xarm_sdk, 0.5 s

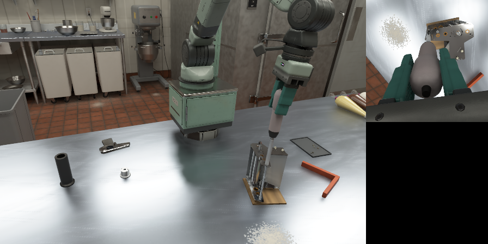R 511 -23 336, -5 -13 -99, -94 33 1, 35. Camera 975 -466 579, -84 32 -44, 35 94 1
arm.set_servo_cartesian([510.5, -23.5, 335.8, 179.7, -7.8, -109.1])
arm.set_gripper_position(313)

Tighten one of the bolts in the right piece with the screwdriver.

arm.set_servo_cartesian([510.3, -24.1, 331.4, 179.8, -8.4, -109.2])
arm.set_gripper_position(0)
